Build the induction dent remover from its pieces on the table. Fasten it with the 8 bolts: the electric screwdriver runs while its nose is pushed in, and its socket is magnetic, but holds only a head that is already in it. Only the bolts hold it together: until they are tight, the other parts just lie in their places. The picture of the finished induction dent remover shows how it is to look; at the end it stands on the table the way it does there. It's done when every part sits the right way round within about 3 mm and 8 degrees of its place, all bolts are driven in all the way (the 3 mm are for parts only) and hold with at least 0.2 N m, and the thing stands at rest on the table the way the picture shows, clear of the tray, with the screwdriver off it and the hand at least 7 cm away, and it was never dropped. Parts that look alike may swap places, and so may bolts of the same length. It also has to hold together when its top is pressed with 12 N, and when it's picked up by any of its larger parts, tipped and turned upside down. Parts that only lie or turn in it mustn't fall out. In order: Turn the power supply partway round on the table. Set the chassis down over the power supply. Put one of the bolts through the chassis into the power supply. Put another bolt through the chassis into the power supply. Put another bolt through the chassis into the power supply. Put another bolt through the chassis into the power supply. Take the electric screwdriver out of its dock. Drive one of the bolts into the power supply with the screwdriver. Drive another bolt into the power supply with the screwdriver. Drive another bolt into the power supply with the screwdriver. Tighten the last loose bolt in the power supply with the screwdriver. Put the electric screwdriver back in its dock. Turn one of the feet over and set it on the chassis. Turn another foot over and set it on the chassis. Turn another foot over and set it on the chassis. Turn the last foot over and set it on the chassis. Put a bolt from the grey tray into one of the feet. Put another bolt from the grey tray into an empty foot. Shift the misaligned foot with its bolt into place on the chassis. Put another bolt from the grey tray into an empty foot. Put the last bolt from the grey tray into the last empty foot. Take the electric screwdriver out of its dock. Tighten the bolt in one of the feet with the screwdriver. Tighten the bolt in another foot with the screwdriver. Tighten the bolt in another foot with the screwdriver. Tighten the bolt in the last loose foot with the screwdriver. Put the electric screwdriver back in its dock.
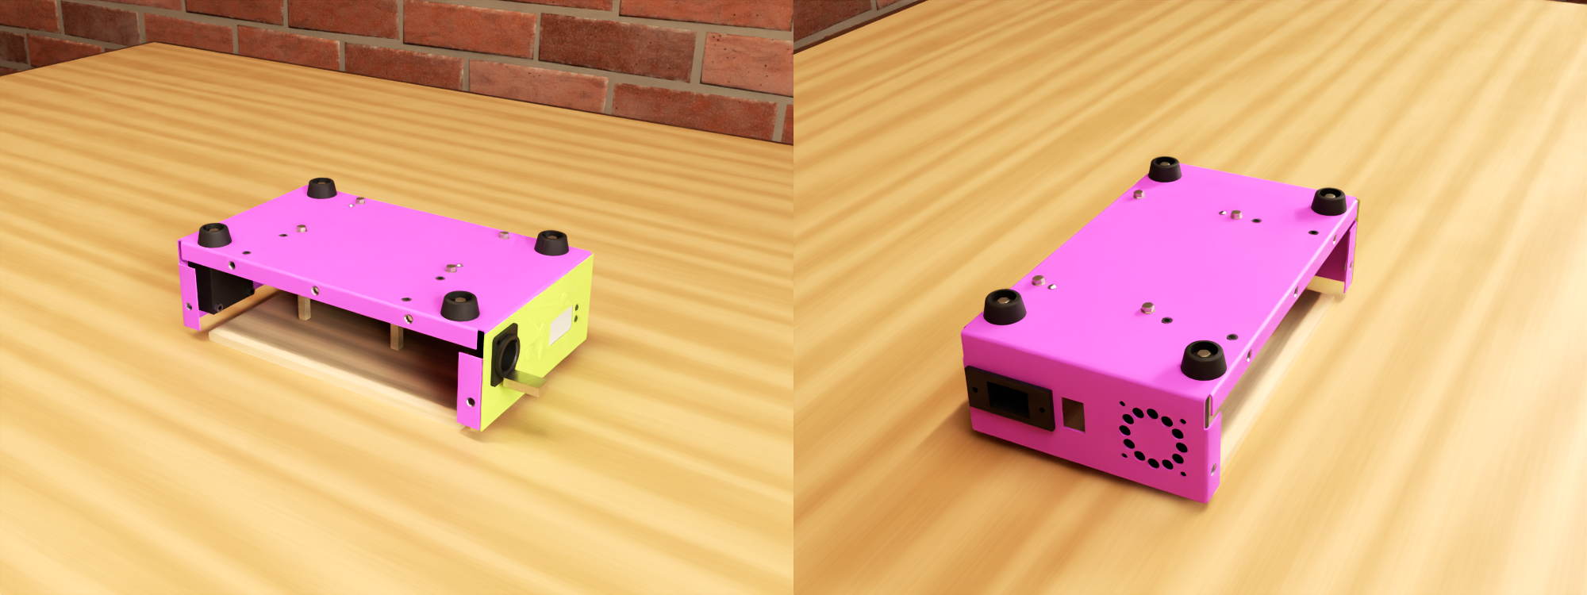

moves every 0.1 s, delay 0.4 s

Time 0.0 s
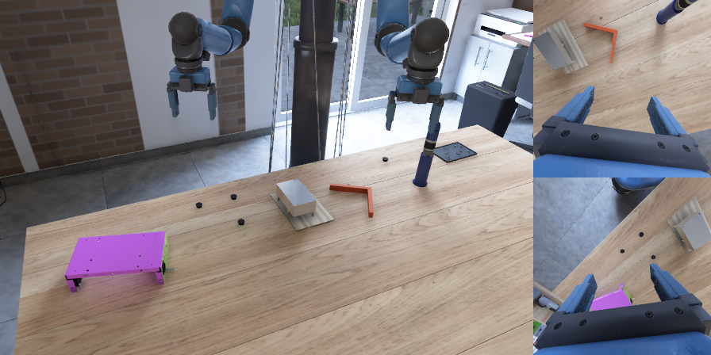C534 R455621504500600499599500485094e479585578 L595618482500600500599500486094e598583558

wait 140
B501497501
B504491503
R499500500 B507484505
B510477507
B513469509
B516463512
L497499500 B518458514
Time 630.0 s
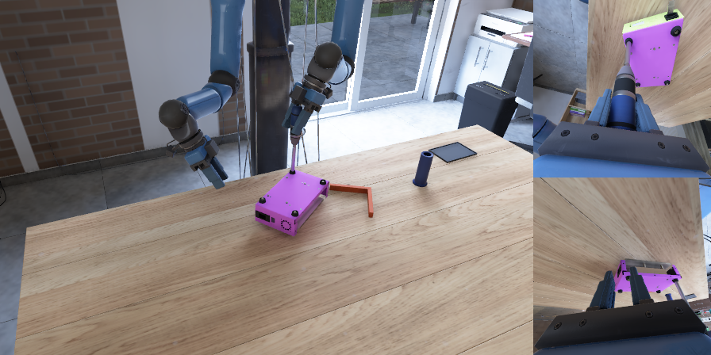C534 R474662485549587492515501599028e470621565 L522638518457586473555501416038e570620602

hold
hold
hold
hold
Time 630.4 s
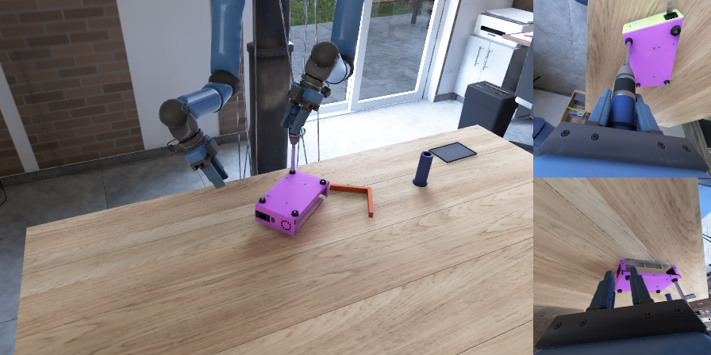C534 R475662485549587492514501599028e470621565 L521637518458587472555500416038e569620602

L500502500
L500503500
L500504500
hold
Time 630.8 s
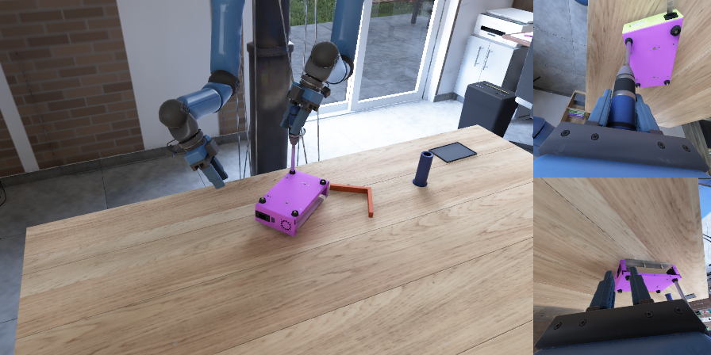C534 R475662485549587492514501599028e470621565 L521637518458587472555500417038e569620602

L500504500
hold
hold
hold
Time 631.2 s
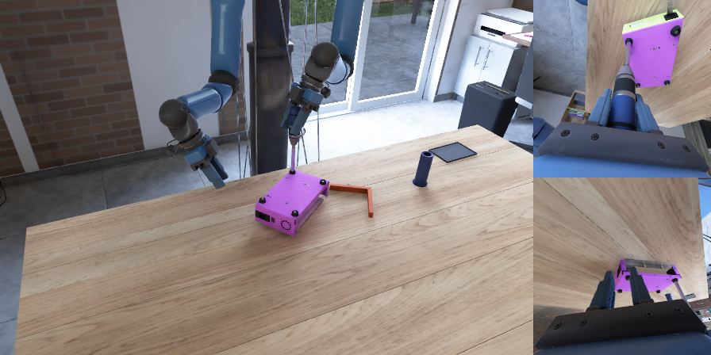C534 R475662485549587492514501599028e470621565 L521638518458587472555500417038e569620602

L500504500
L500503500
hold
hold
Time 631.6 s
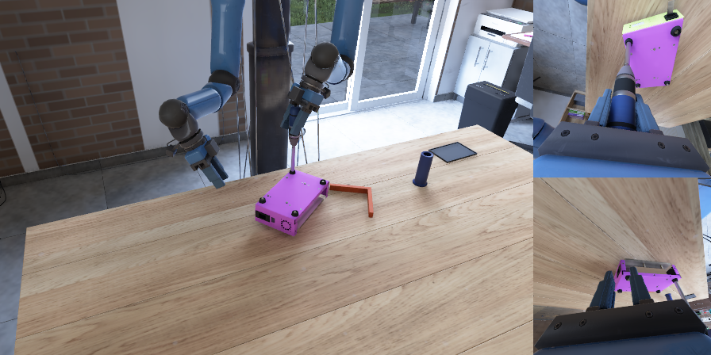C534 R475662485549587492514501599028e470621565 L521638518458587472555500417038e569620602

L500503500
hold
hold
L500503500
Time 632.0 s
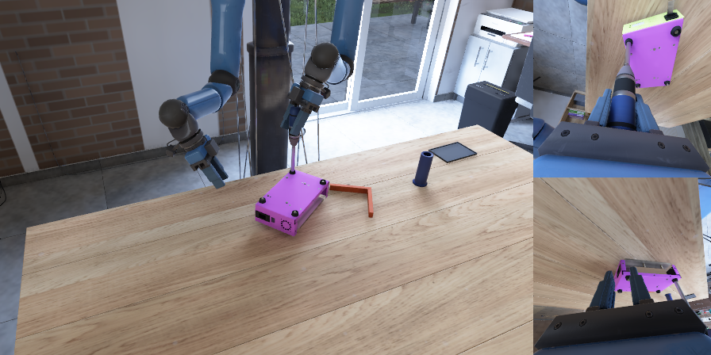C534 R475662485549587492514501599028e470621565 L521638518458587472555500417038e569620602

hold
L500503500
hold
L500503500
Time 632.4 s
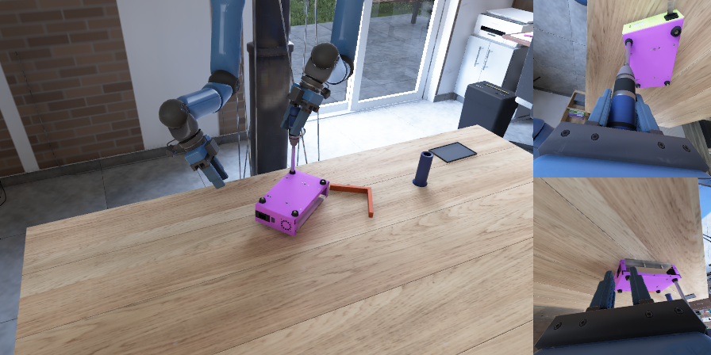C534 R475662485549587492514501599028e470621565 L521638518458587472555500417037e569620602

hold
L500503500
hold
hold
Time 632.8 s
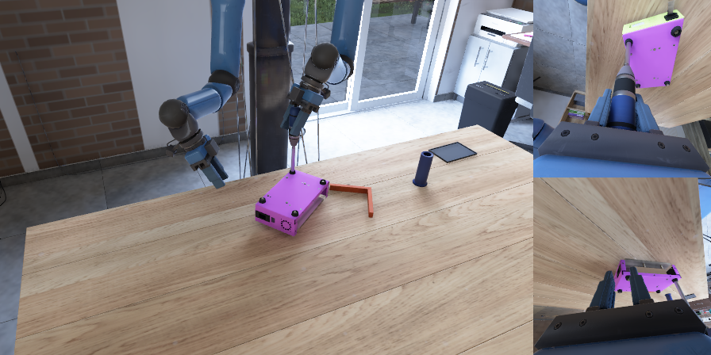C534 R475662485549587492514501599028e470621565 L521639518458587472555500417037e569620602

hold
hold
L500503500
hold
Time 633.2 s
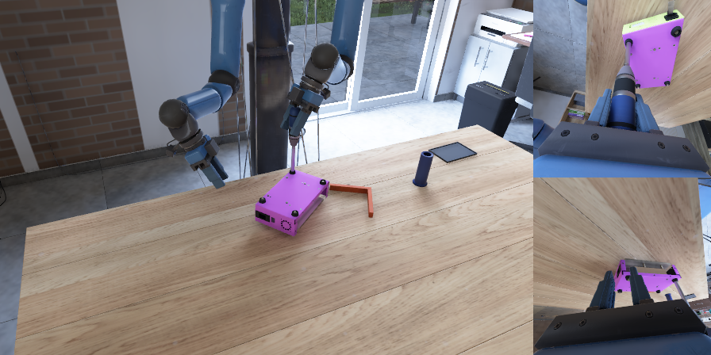C534 R475662485549587492514501599028e470621565 L521639518458587472555500417038e569620603

hold
L500502500
hold
hold
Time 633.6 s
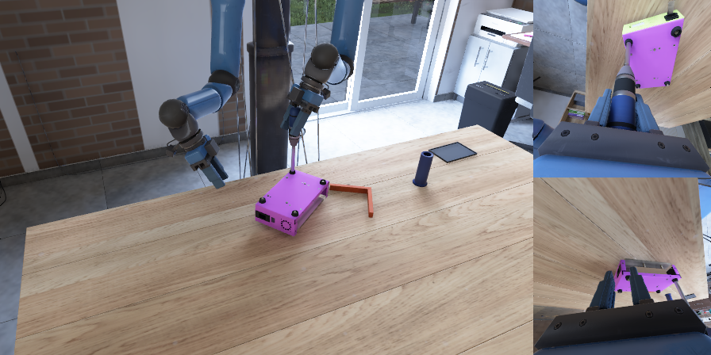C534 R475662485549587492514501599028e470621565 L521639518458587472555500416037e569620603

hold
L500503500
hold
hold
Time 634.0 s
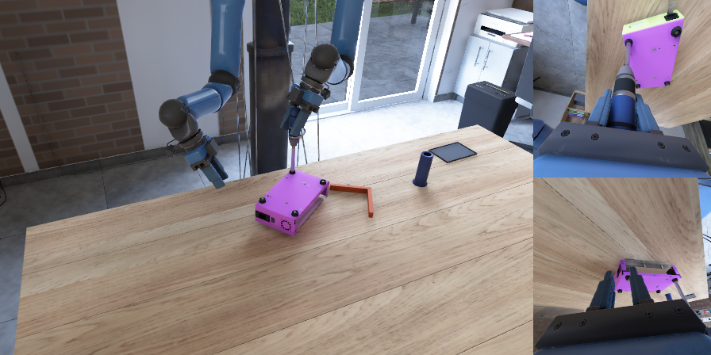C534 R475662485549587492514501599028e470621565 L521639518458587472555500416037e569620603

hold
hold
hold
hold
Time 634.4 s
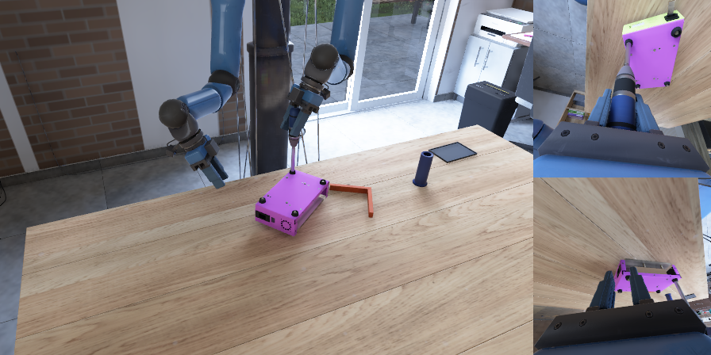C534 R475662485549587492514501599028e470621565 L521639518458587472555500417038e569620603

hold
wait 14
L500502500
hold
hold
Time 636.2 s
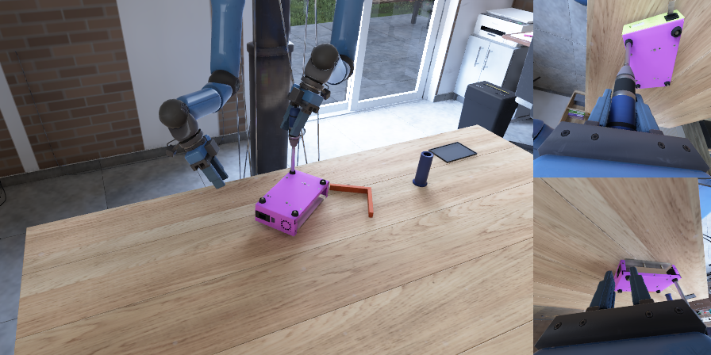C534 R475662485549587492514501599028e470621565 L521639518458587472555500417038e569620603

hold
hold
hold
hold
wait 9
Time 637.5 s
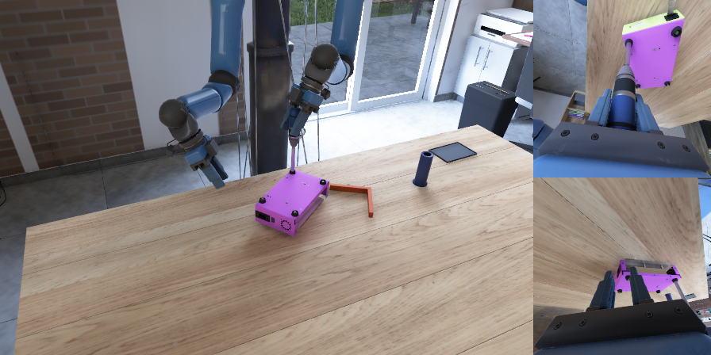C534 R475662485549587492514501599028e470621565 L521639518458587472555500416038e569620603

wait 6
L500501500
L500498500
L500493500
L499489500
L499483500
L499483500
L500484497
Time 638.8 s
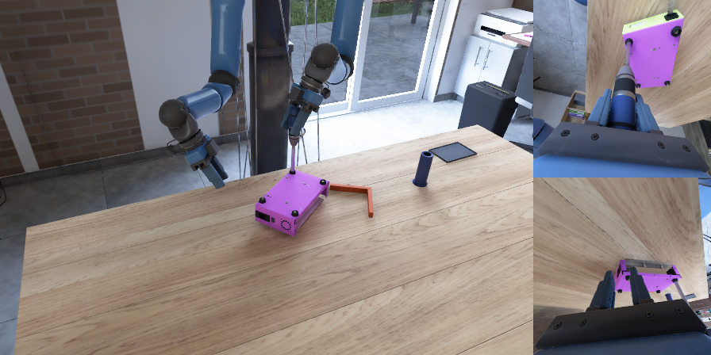C534 R475662485549587492514501599028e470621565 L521638518458587472555500416038e569620602

L500486491
L499489479
L498494465
L498497455
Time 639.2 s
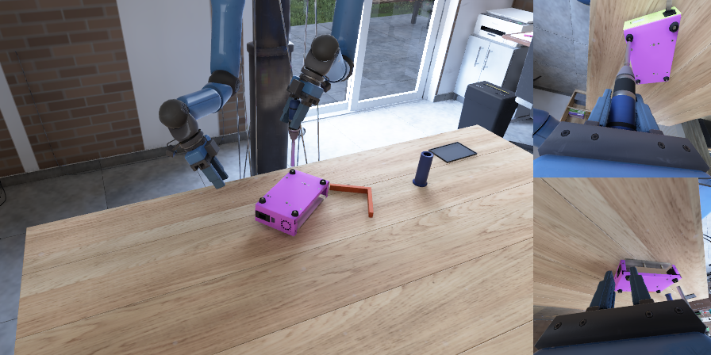C534 R475662485549587492514501599028e470621565 L521631517458587473555500417038e568619599

L499499453500500500500
L500499454
L501498453
L500498452
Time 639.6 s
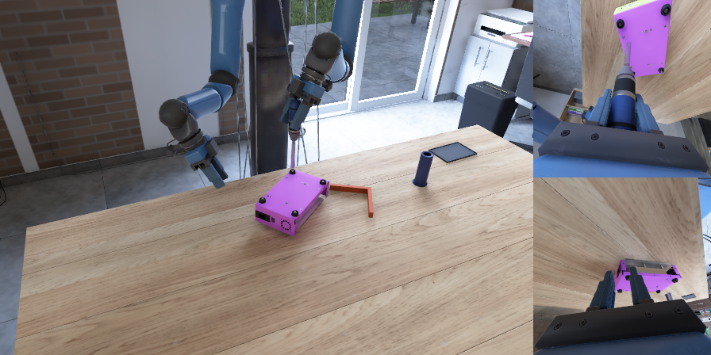C534 R475662485549587492515501599028e470621565 L520629503458587473555500416038e565614586

L500498451
L500499456
L500502468
L501504481499499500500
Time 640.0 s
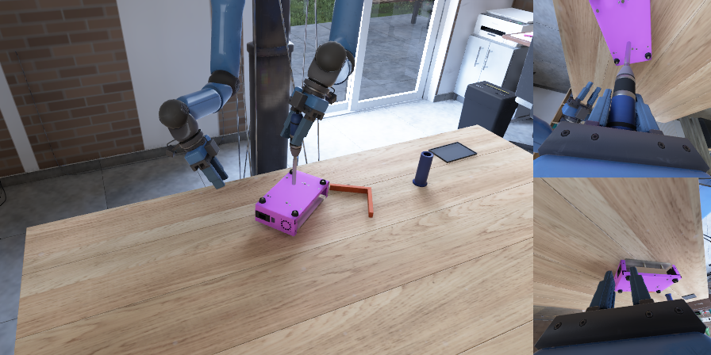C534 R475662485549587492515501599028e470621565 L520629484458587474555501416038e564607574

L501504493
L501502499
hold
hold
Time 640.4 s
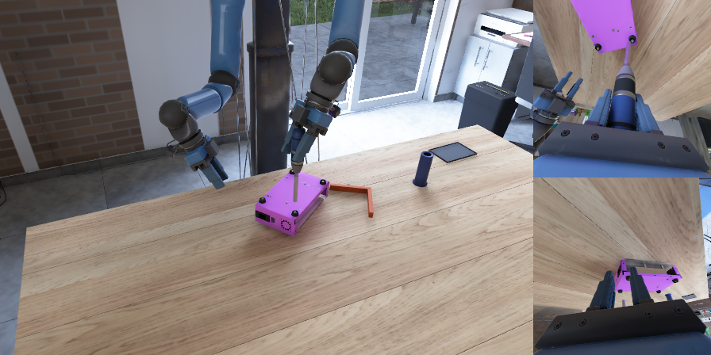C534 R474662485549587492515501599028e470621565 L520631466458587473555501416038e562594559

hold
hold
hold
L500499501
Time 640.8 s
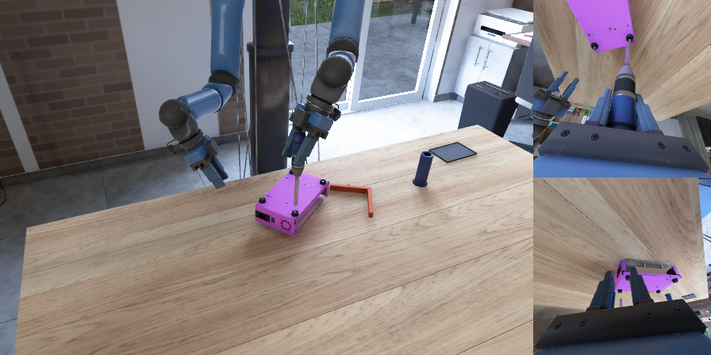C534 R475662485549587492514501599028e470621565 L521631466458587473555500417038e562594559

hold
hold
hold
hold
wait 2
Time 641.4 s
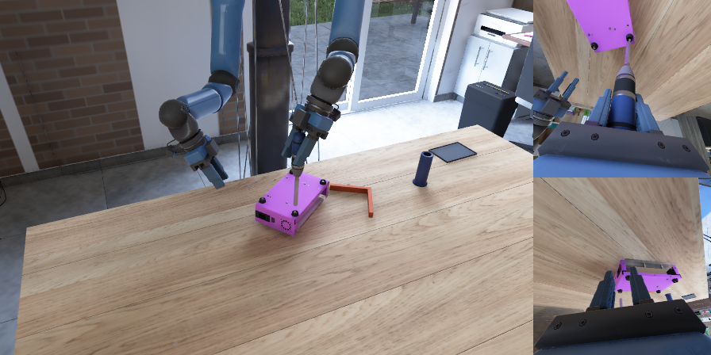C534 R475662485549587492514501599028e470621565 L520632466458587473555500417038e562594559

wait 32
L500503499
L500508498
L500508498
L500507499
L500505500
L500504501
L500502501
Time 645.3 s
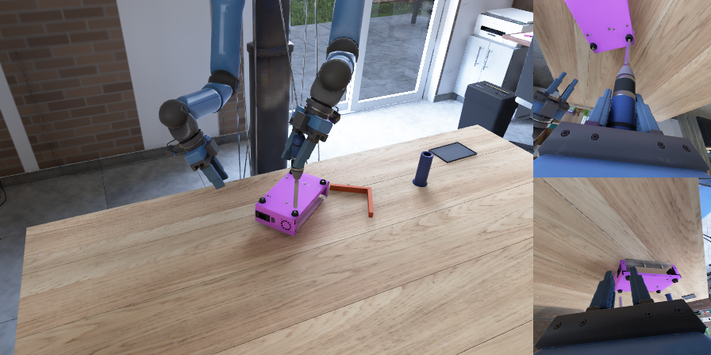C534 R475662485549587492514501599028e470621565 L520634465458587473555500417038e562594558

L500502501
L500502502
L500502503
L501503503
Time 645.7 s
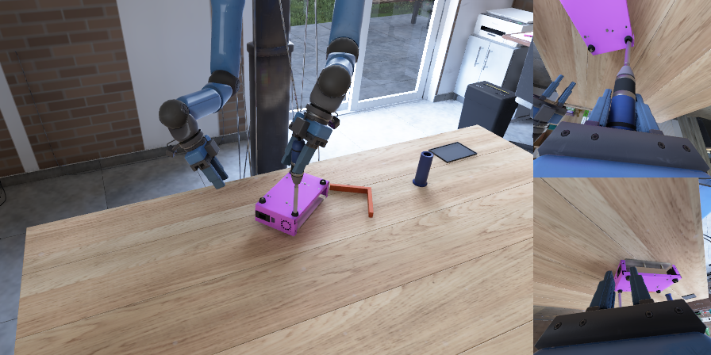C534 R475662485549587492514501599028e470621565 L520637465458587473555500417038e562594558

L501503504
hold
L499501501
L499502500
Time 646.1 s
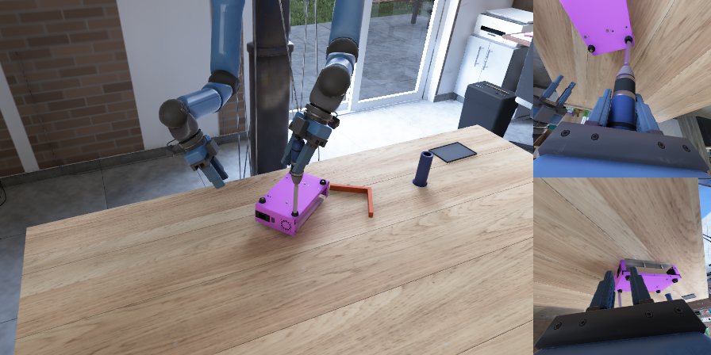C534 R475662485549587492514501599028e470621565 L520637465458586472555500417038e562595559

L500502499
L501502499
hold
hold
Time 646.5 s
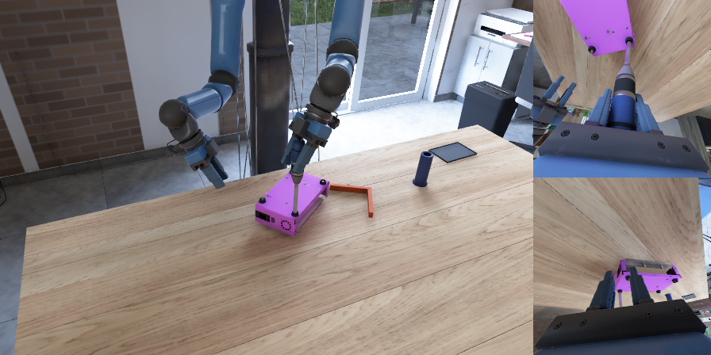C534 R475662485549587492514501599028e470621565 L520637466459587472555499417038e562595559

hold
hold
hold
hold
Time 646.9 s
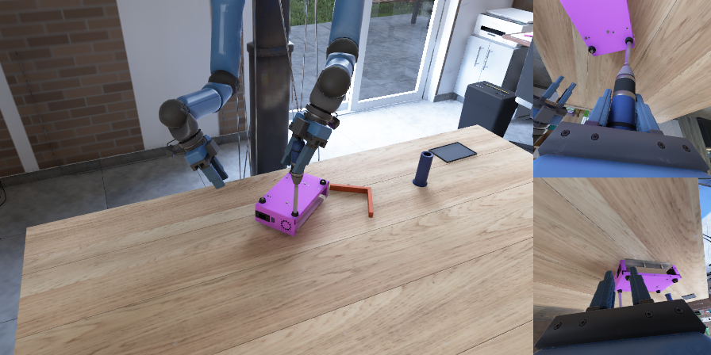C534 R475662485549587492514501599028e470621565 L520637466458587473555500417038e562595559

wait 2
L501502498502500501500
L502503493505500501500
L499504492506500499500
L492506494504500494500
L488505500499500491500
L489503510492501493500
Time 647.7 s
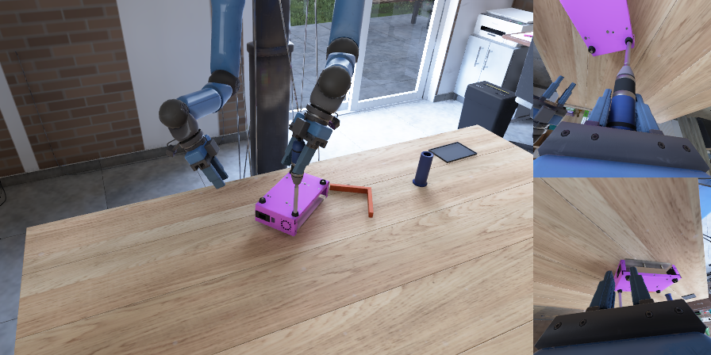C534 R475662485549587492514501599028e470621565 L521637465458587473555501417038e562594558

L495502517489501498500
L504500517488500504500
L511500512491501509500
L516500505497501512500
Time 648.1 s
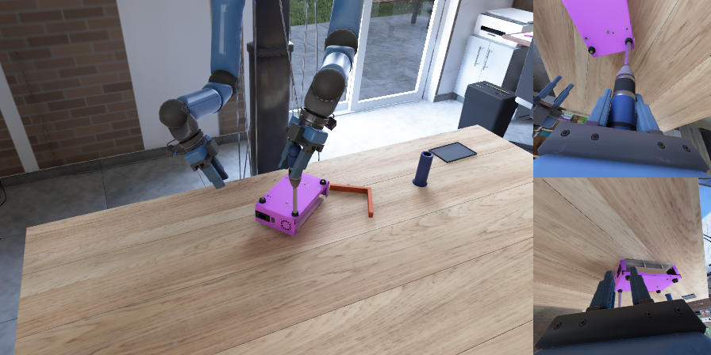C534 R475662485549587492515501599028e470621565 L518638463464591479556503417038e558586552

L516501497502500511500
L513503489507500509500
L507503484510501504500
L499504483511501499500
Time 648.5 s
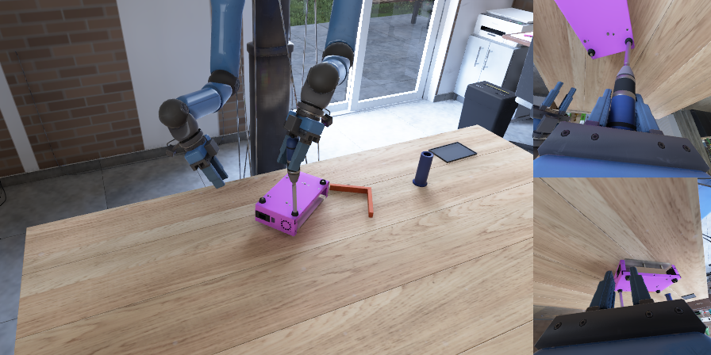C534 R475662485549587492514501599028e470621565 L519638470462585465555490417038e561601566

L492504488507500495500
L487503496501500491500
L488502503496500492500
L495501507493500498500
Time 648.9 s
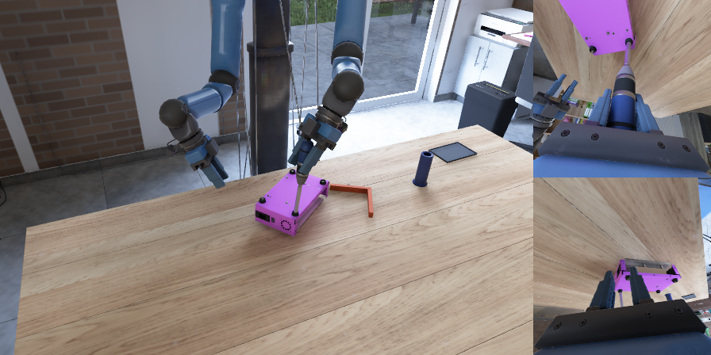C534 R475662485549587492515501599028e470621565 L524638465450583475554508416038e566592556

L500500506493500501500
L501501503
hold
hold
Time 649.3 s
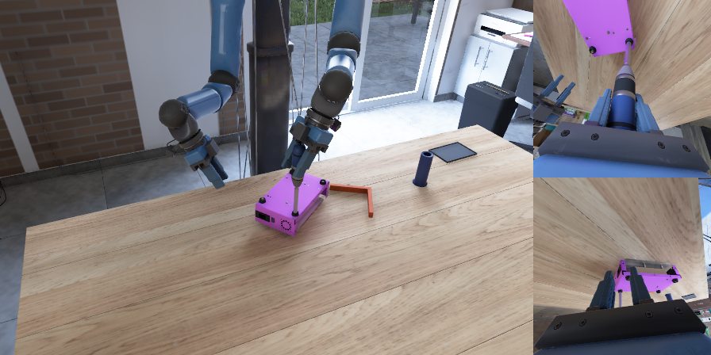C534 R474662485549587492515501599028e470621565 L520638464459589478555505417038e561589554

hold
hold
L500502499499500501500
L500504499
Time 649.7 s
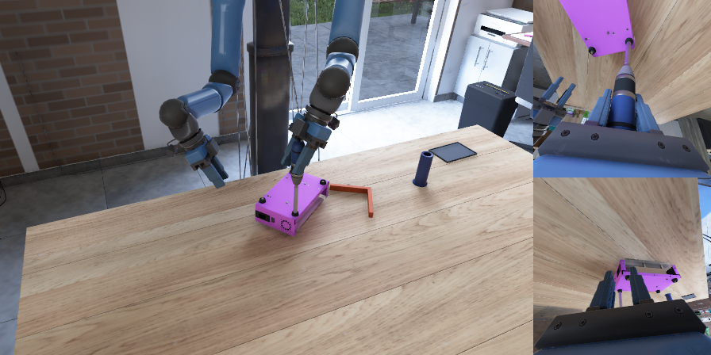C534 R475662485549587492514501599028e470621565 L520638466459587473555501417038e562594558

hold
L499504499
L499505499
hold
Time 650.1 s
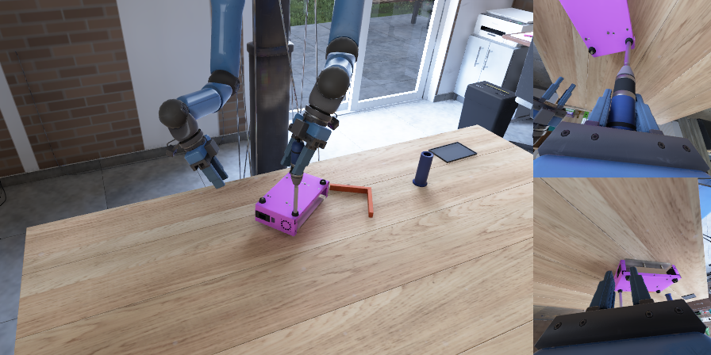C534 R474662485549587492514501599028e470621565 L520638466459587474555501417038e562594558

hold
hold
hold
hold
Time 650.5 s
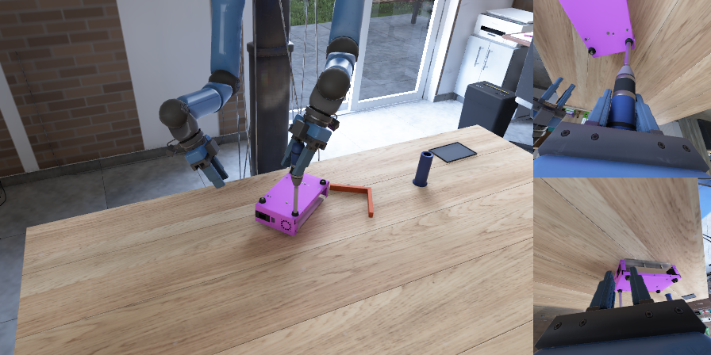C534 R475662485549587492514501599028e470621565 L520638466459587474555501417038e562594558

hold
hold
hold
L500504500
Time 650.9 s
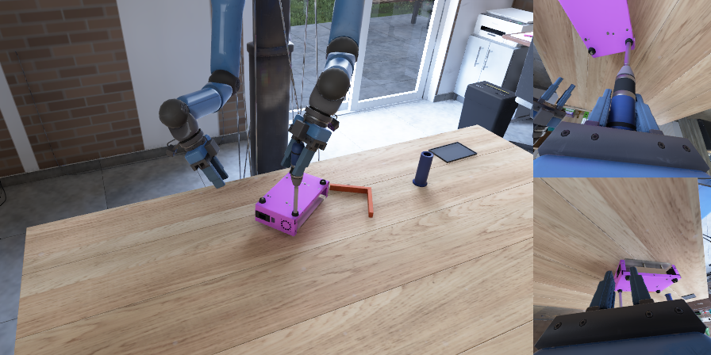C534 R475662485549587492514501599028e470621565 L520639466459587474555501417038e562594558

hold
hold
L499503499
hold
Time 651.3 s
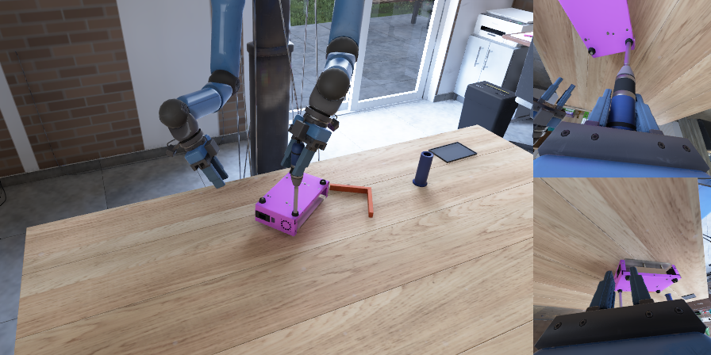C534 R475662485549587492514501599028e470621565 L520639466459587474555501417038e562594558

L499504499
hold
hold
hold
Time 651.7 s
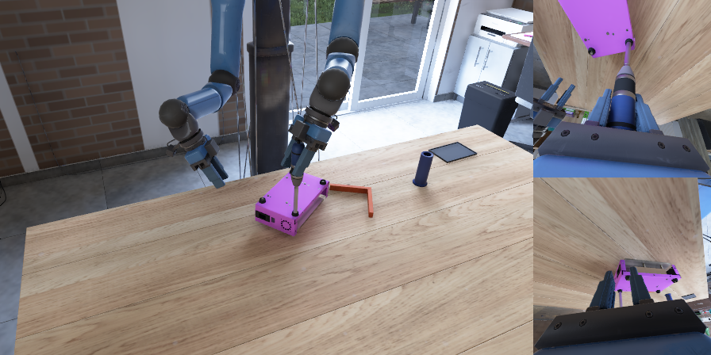C534 R475662485549587492514501599028e470621565 L520639466459587474555501417038e562594558

hold
hold
hold
L500504499
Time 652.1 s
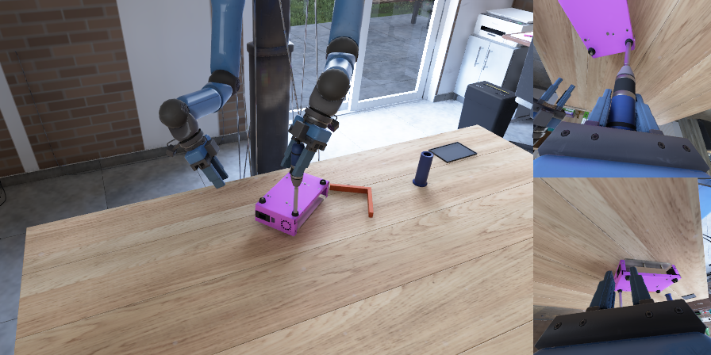C534 R475662485549587492514501599028e470621565 L520639466459587474555501417038e562594558

hold
hold
hold
hold
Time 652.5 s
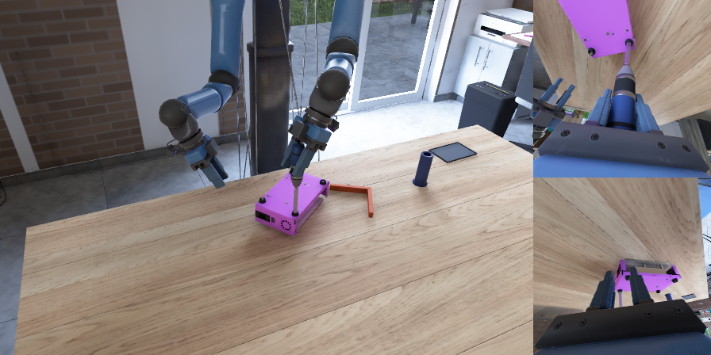C534 R475662485549587492514501599028e470621565 L520639466459587474555501417038e562594558

L499504500
hold
hold
L500504499
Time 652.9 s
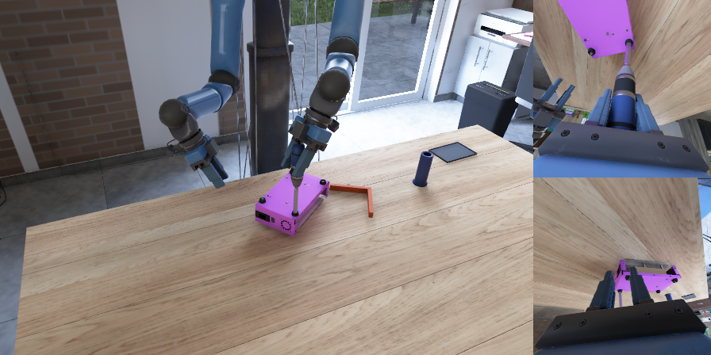C534 R475662485549587492514501599028e470621565 L520639465459587474555501417038e562594558

hold
hold
hold
hold
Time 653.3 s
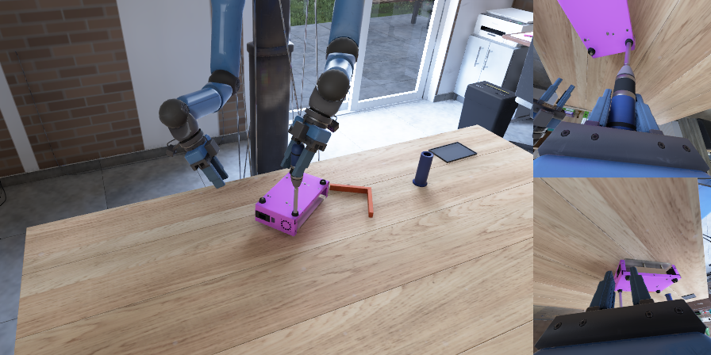C534 R475662485549587492514501599028e470621565 L520639466459587473555501417038e562594558

hold
hold
hold
hold
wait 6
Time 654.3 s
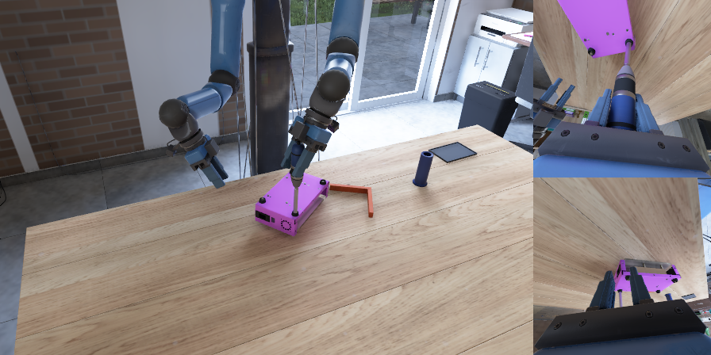C534 R475662485549587492514501599028e470621565 L520639466458587474555501417038e562594558

hold
hold
hold
hold
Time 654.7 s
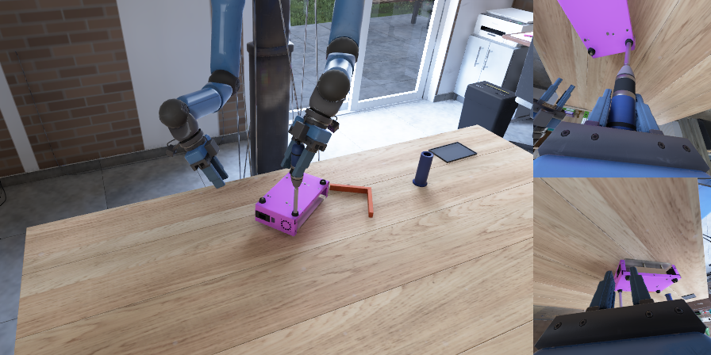C534 R475662485549587492514501599028e470621565 L520639466458587474555501417038e562594558

hold
hold
hold
hold
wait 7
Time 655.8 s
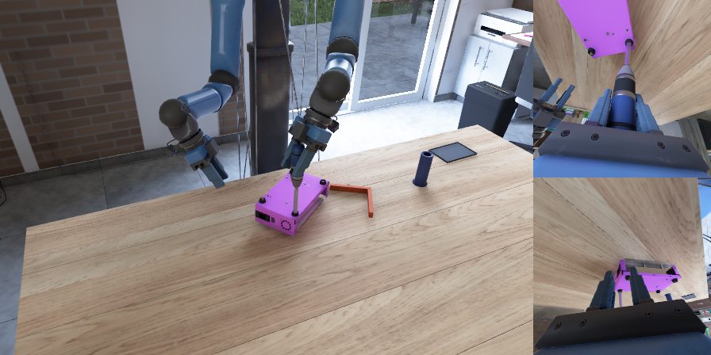C534 R475662485549587492514501599028e470621565 L520639466458587474555501417038e562594558

hold
hold
hold
hold
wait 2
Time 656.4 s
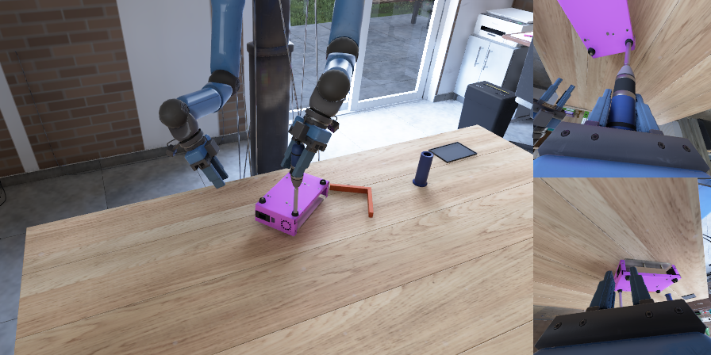C534 R475662485549587492514501599028e470621565 L520639466458587474555501417038e562594558

hold
hold
hold
hold
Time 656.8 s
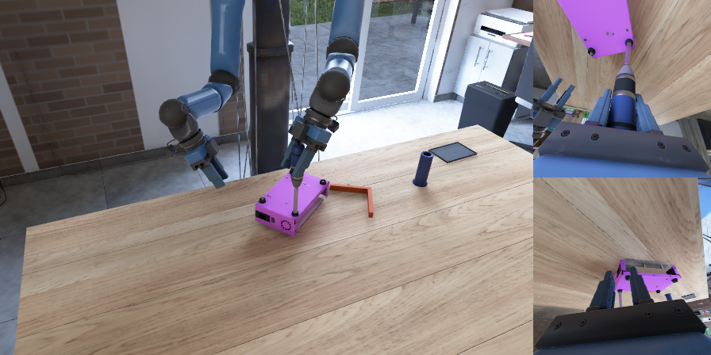C534 R475662485549587492514501599028e470621565 L520639466458587474555501417038e562594558

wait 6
L499501500
L499498500
L500494500
L500488500
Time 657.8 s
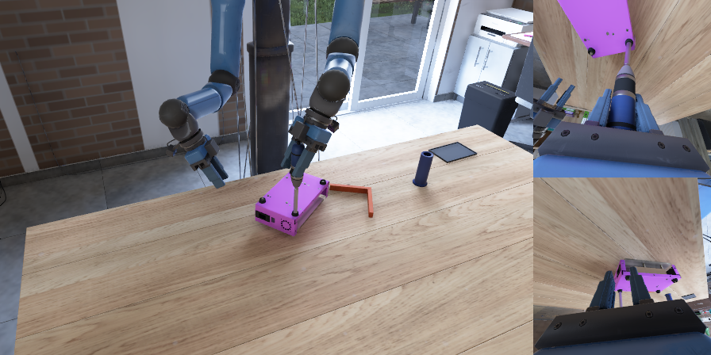C534 R475662485549587492514501599028e470621565 L520639466458587473555501417038e562594558

L500482500
L500479501
L497483503
L493486505
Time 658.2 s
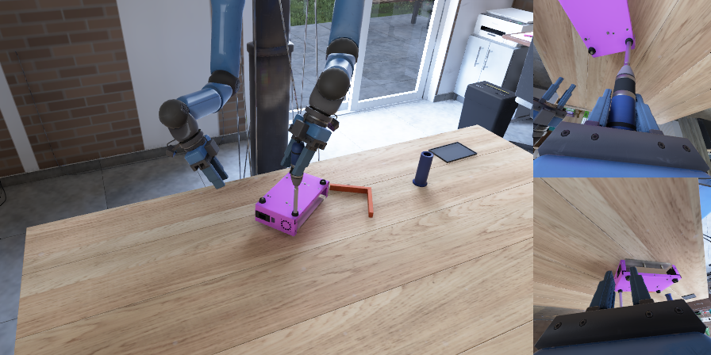C534 R475662485549587492514501599028e470621565 L520637466458587473555501417038e562595559

L483491511
L473497517
L465499522
L462499525
